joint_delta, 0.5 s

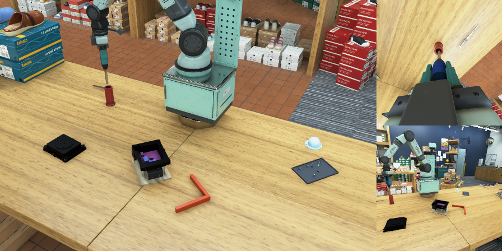R joints 66 26 -13 117 9 38 -40, 99 -439 236, 0 -1 -100, -71 -71 0, 33. Camera 1320 670 973, -72 -40 -57, -48 88 0

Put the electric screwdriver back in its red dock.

R515554519517521429482468
